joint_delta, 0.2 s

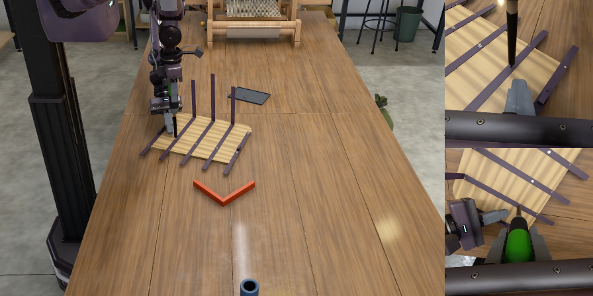R joints 110 24 -128 129 -56 -3 -6, 315 -100 943, -1 0 -100, 24 -97 0, 30. L joints 36 40 -103 103 2 -11 -144, 290 -60 785, 18 -77 -61, -97 -23 0, 0. Torso joints 803. Base. Camera 471 -1428 1655, 0 82 -57, 100 0 0

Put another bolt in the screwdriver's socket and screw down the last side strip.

R483505508494490490494470 L499498499495500501500500 T502 B500500500
